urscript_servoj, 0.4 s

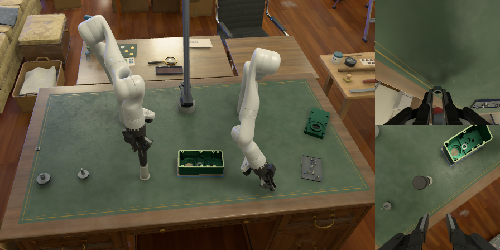R joints -17 28 -39 79 17 78 120, 535 -262 293, 2 3 -100, 61 79 4, 34. L joints 15 49 -9 101 66 46 46, 595 318 42, 29 50 -82, -87 50 0, 16. Camera 1456 -208 1349, -70 10 -71, 12 99 2
servoj([-0.2973, 0.4939, -0.6870, 1.3748, 0.2908, 1.3544, 2.0985]) # right
rq_move(153) # right
servoj([0.2531, 0.8581, -0.1540, 1.7556, 1.1500, 0.8061, 0.7983]) # left
rq_move(206) # left

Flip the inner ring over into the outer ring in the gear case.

servoj([-0.3322, 0.5197, -0.7896, 1.4029, 0.1962, 1.1411, 2.2003]) # right
servoj([0.0955, 0.7484, -0.2589, 1.7597, 0.9790, 0.8112, 1.0232]) # left
rq_move(221) # left
